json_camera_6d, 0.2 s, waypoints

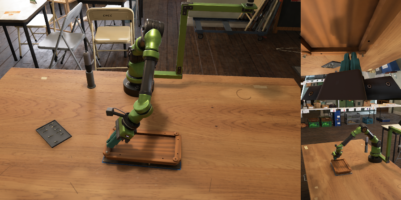R -157 173 1024, -61 66 44, 15 64 -75, 6. Camera 830, 1 -79 -61
{"arm": {"position": [-0.157, 0.173, 1.024], "rotation": [0.781, 0.389, 0.488, 0.151, 0.641, -0.752], "gripper": 0.006}}

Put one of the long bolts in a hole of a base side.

{"arm": {"position": [-0.158, 0.173, 1.025], "rotation": [0.781, 0.388, 0.489, 0.151, 0.642, -0.752], "gripper": 0.000}}
